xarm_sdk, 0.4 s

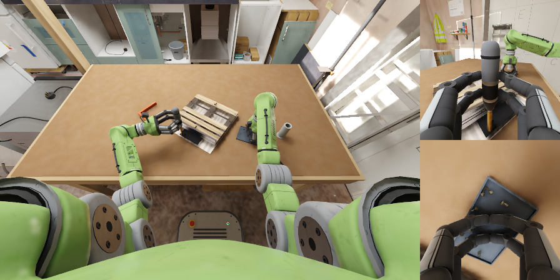R 551 -237 763, 0 -2 -100, -98 -19 0, 0, tips 18 -7 130, 18 6 130, -18 7 130, -18 -7 130. L 550 156 905, 35 -94 -1, -94 -35 -2, 23, tips 18 20 145, 18 -20 146, -18 -19 146, -18 20 146. Base. Head 0 58. Camera 101 0 1441, 53 0 -85, 0 -100 0
right.set_servo_cartesian([551.2, -236.6, 762.6, 179.9, -1.4, -78.8])
right.set_gripper_position(0)
right.move_thumb(18.4, -6.9, 130.2)
right.move_index(18.4, 6.2, 130.2)
right.move_middle(-18.4, 6.9, 130.1)
right.move_ring(-18.4, -7.0, 130.1)
left.set_servo_cartesian([550.0, 156.3, 904.9, -123.3, -89.0, -126.4])
left.set_gripper_position(156)
left.move_thumb(18.5, 19.7, 145.2)
left.move_index(18.4, -19.5, 145.6)
left.move_middle(-18.4, -19.0, 145.7)
left.move_ring(-18.4, 20.2, 145.7)
base.move(0.0, 0.0, 0.0)
head.move(0.0, 57.9)

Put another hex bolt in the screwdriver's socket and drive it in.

right.set_servo_cartesian([552.2, -236.6, 774.2, 179.8, -1.4, -78.8])
right.move_thumb(18.4, 0.2, 125.2)
right.move_index(18.4, -4.9, 123.1)
right.move_middle(-18.4, -4.1, 123.1)
right.move_ring(-18.4, 4.1, 123.1)
left.set_servo_cartesian([549.4, 155.8, 899.7, -137.3, -88.9, -112.5])
left.set_gripper_position(54)
left.move_thumb(18.2, -10.3, 129.3)
left.move_index(19.4, 23.4, 119.9)
left.move_middle(-18.4, 22.2, 122.4)
left.move_ring(-17.4, -24.0, 117.3)
base.move(-0.1, 0.0, 0.0)
